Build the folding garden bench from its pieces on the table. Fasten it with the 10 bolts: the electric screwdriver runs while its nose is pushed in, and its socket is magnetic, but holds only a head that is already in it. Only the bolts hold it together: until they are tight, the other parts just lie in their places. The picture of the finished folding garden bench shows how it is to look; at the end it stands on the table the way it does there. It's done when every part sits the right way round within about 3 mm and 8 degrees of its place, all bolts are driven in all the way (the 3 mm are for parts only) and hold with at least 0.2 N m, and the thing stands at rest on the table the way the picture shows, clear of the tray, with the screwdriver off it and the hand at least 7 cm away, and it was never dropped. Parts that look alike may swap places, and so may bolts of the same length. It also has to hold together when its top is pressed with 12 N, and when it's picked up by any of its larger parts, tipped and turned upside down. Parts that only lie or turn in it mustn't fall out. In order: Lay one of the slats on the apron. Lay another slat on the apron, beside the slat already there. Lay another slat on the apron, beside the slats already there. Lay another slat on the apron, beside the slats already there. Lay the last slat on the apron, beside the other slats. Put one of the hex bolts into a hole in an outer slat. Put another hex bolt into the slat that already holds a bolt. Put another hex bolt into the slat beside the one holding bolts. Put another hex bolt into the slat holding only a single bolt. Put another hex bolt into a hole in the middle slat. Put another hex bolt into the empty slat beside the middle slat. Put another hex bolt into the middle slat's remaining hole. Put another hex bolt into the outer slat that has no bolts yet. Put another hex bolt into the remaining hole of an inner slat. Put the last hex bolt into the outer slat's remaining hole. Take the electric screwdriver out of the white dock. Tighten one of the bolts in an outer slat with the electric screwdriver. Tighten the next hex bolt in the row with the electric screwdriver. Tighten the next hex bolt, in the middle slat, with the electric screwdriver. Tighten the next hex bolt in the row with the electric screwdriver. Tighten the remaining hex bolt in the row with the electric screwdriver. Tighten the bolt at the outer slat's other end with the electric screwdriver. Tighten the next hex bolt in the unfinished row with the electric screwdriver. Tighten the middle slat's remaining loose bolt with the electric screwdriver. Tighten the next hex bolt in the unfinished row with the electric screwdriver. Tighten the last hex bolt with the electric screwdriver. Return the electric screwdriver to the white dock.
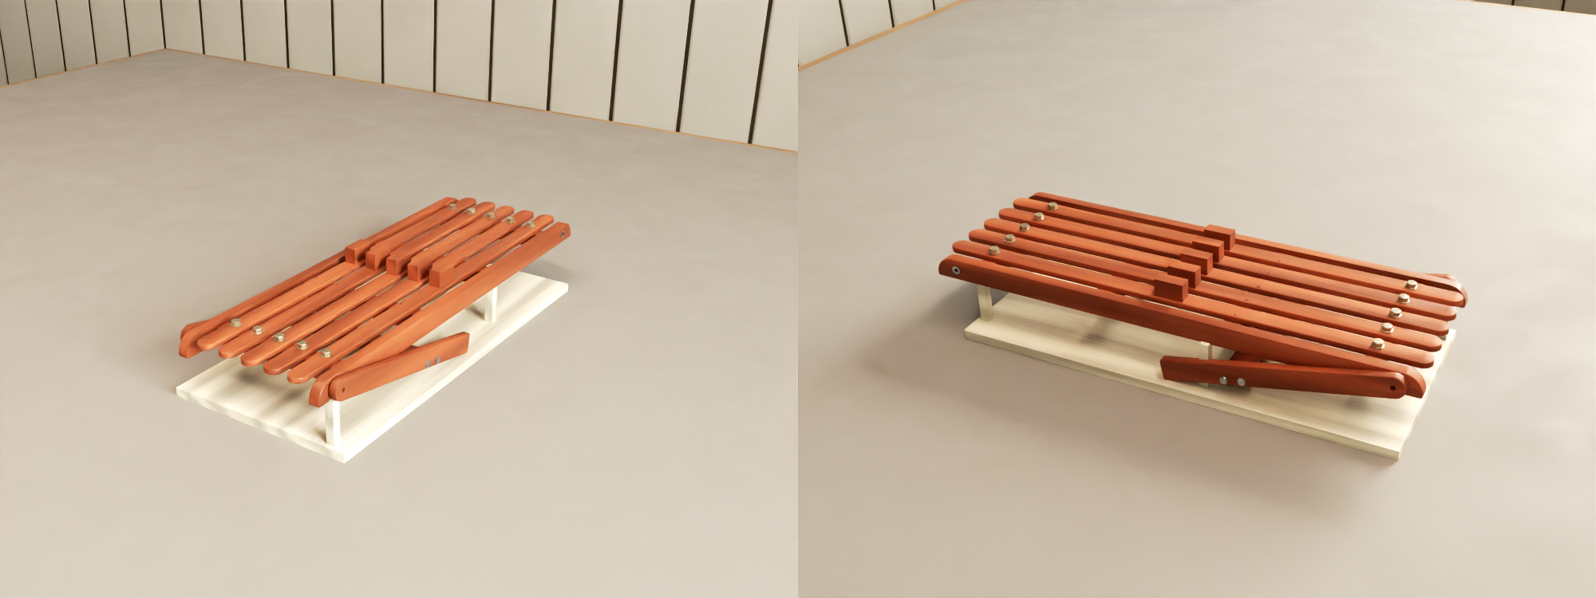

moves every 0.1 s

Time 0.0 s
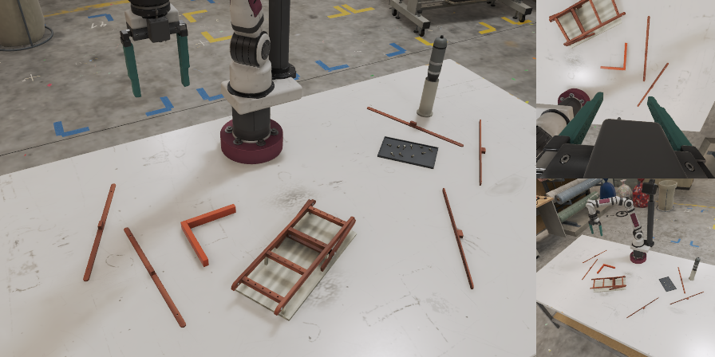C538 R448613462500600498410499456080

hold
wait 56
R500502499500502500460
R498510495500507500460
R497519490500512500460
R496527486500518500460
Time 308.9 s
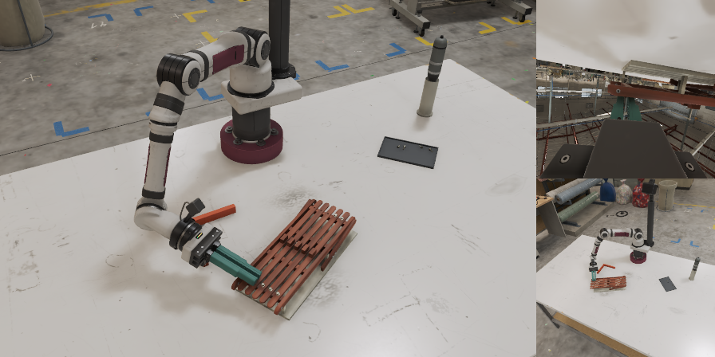C538 R494687415584525452548505587006

R500500500500500499505
R500500500500500500500
hold
hold
hold
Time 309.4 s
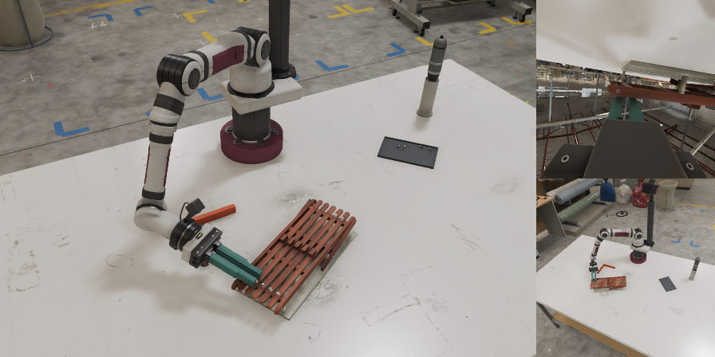C538 R494687415584525452549504587011

hold
hold
hold
hold
hold
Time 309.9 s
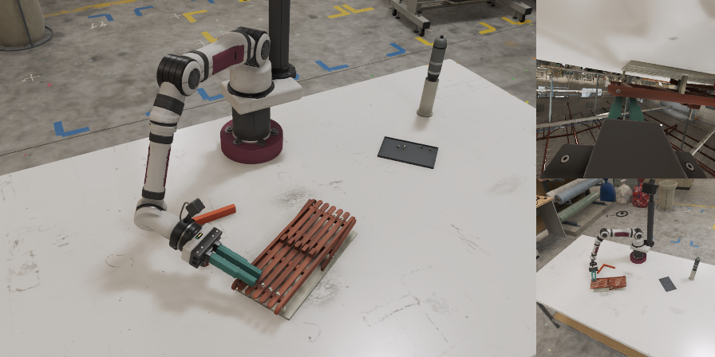C538 R494687415584525452549504587011

hold
hold
hold
hold
hold
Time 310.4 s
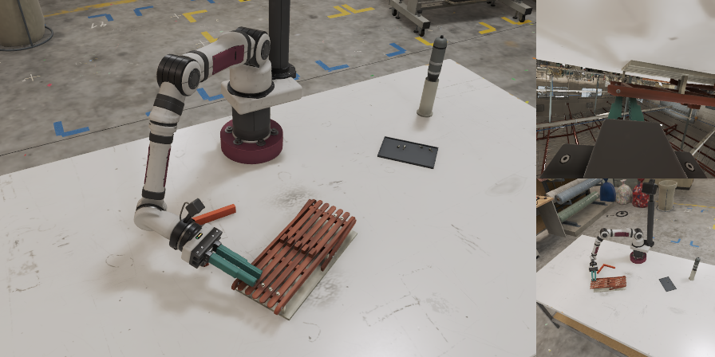C538 R494687415584525452549504587011

hold
hold
hold
hold
R500498500
R500494500
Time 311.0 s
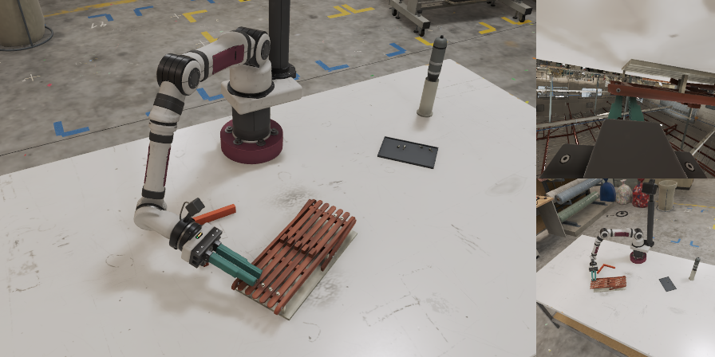C538 R494687415584525452549504587011

R503489503499498501500
R507485509497494503503
R513486516495488507500
R520491523492482510496
R524495527489479510500
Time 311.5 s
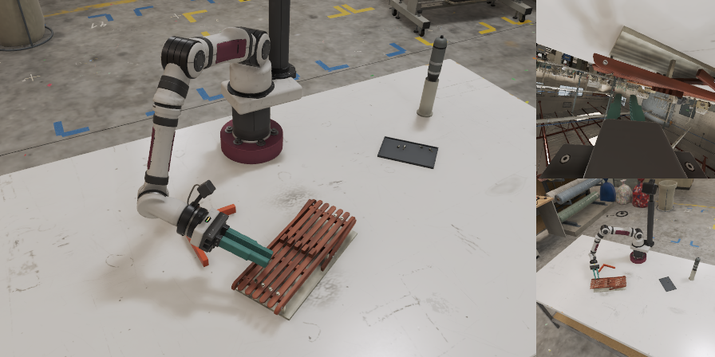C538 R500681423589531467529518594013

R525496530488477510500
R524495531488476510500
R523495532488476510500
R523496531487476508500
R523497529487476507500
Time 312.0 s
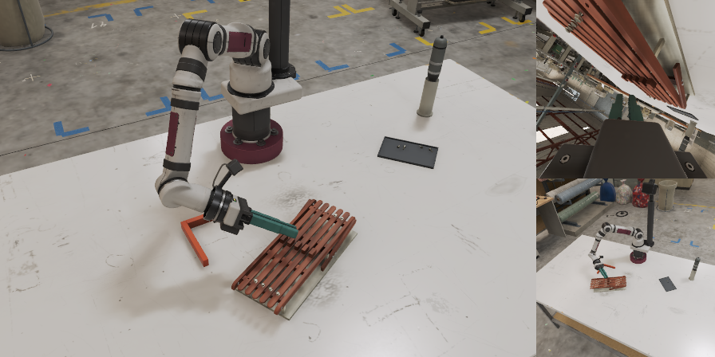C538 R512679438590543497484541590010

R523498529487475507500
R522499529486475506500
R521499530487475505500
R520499530487476504500
R520499530487476503500
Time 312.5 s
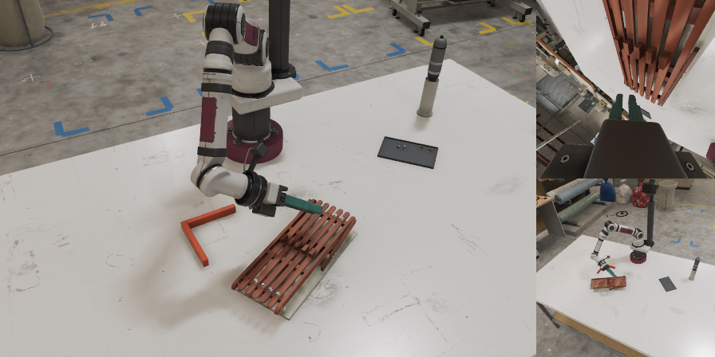C538 R523678453580556522444557560010

R520499530487475503500
R520500529487475502500
R519500528487475501500
R518501527487475501500
R518501527487475500500
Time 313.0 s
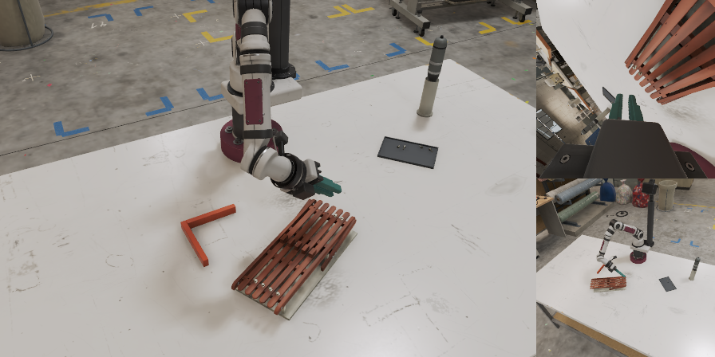C538 R534679467563567540424563513010

R518501527487475499500
R518501527488475499500
R518501526489475499500
R518501525489475498500
R518502524489475497500
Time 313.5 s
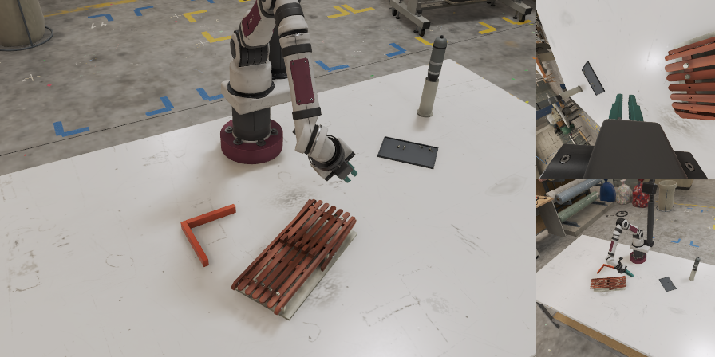C538 R544679479542576549431562463010

R519502524489475497500
R519502523490475497500
R519502523490475496500
R518502522490475496500
R518502522490475496500
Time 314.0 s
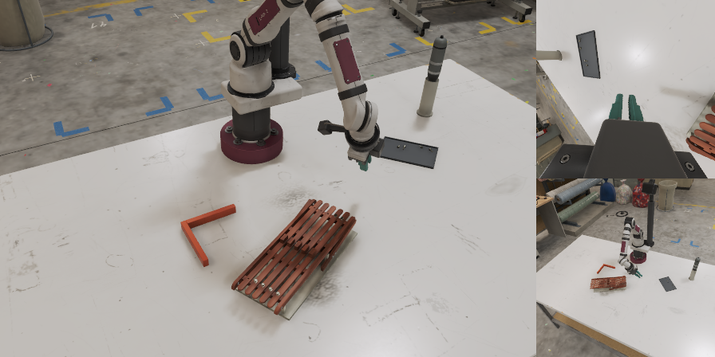C538 R556680491522585548462553425010

R518503522491475496500
R518504522492475495500
R519504521492474495500
R519504520492474495500
R519503520492475495500
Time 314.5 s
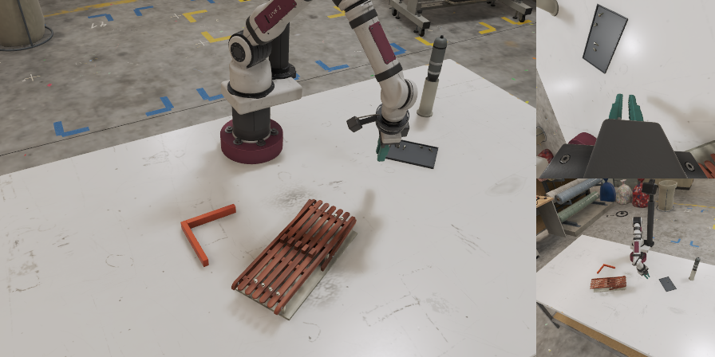C538 R567682502507591541507540409010

R519502521493475495500
R519502521493474495500
R519503522493475494500
R520505522494475494500
R520505521494474495500
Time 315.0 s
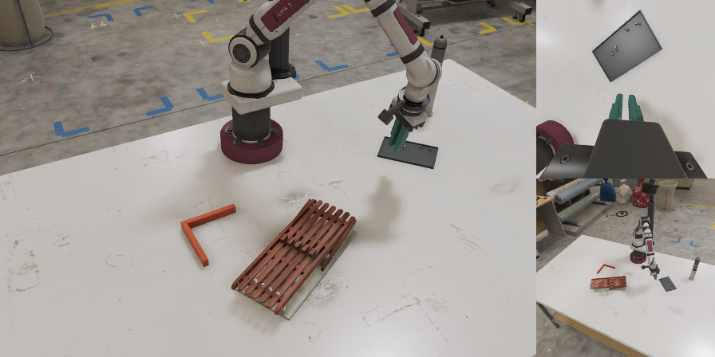C538 R579683513497596529553526419010

R520505521494474495500
R521505521494474494500
R521505521495474494500
R522506520495474494500
R522507521494474494500
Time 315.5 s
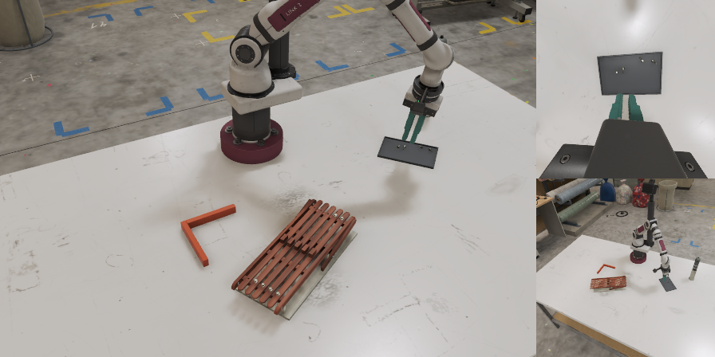C538 R592686525495599515588512454010

R521507521494474495500
R520507520495475495500
R519507520496476495500
R518507517496479495500
R515507514497483496500
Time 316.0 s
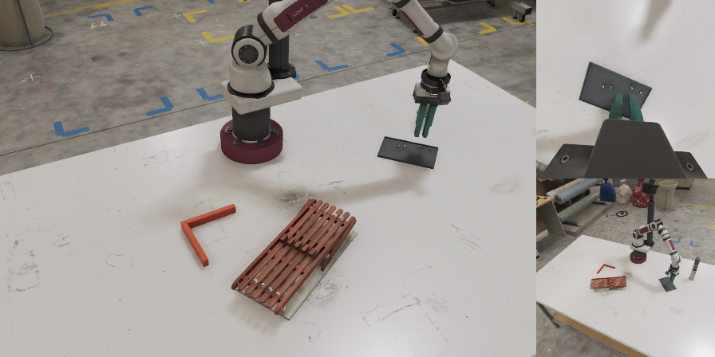C538 R603690537498600504600502496010

R511508510498487497500
R506510506499492498500
R503508503
R501504501500499499500
hold
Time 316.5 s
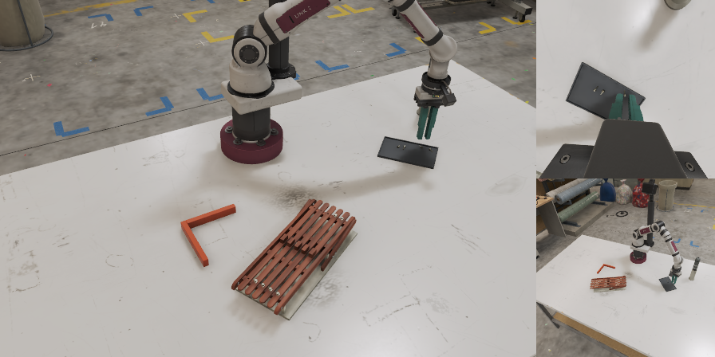C538 R606693539500600502600500507010

hold
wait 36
R500501499
R499504498
R499507496
R500509494
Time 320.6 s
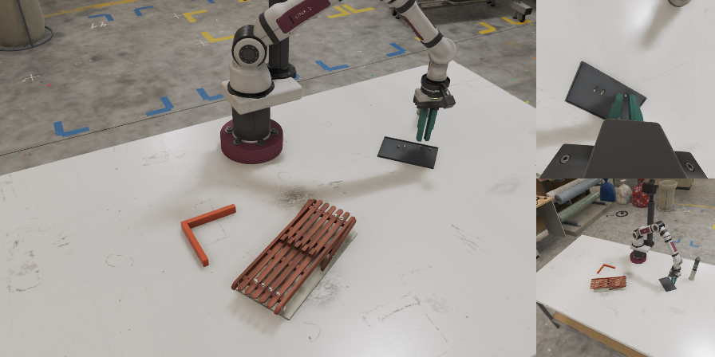C538 R605695538500600502600500507010

R500511494500499500500
R500511496
R500510497
R500507498
R500505500
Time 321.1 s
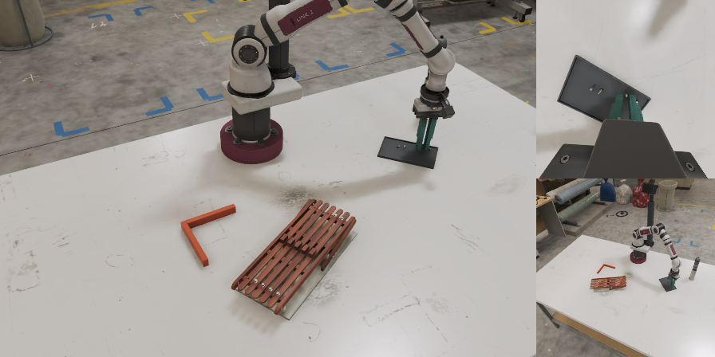C538 R605700536500600502600500507010

R501503500
hold
R500501500
hold
hold
R500501500500500500490
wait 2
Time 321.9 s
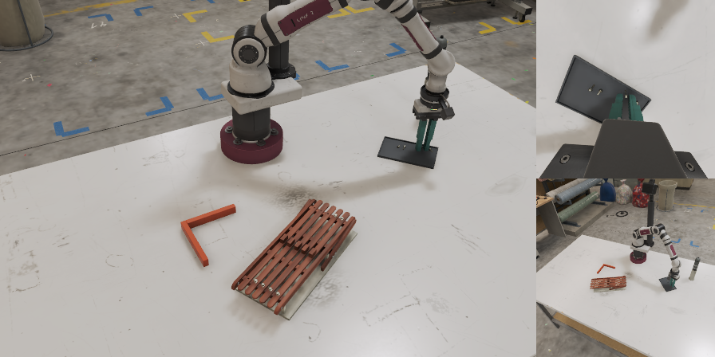C538 R605701536500600502600500507009

hold
hold
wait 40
R500498500500501500500
R499489499501503501500
R496481497502506502500
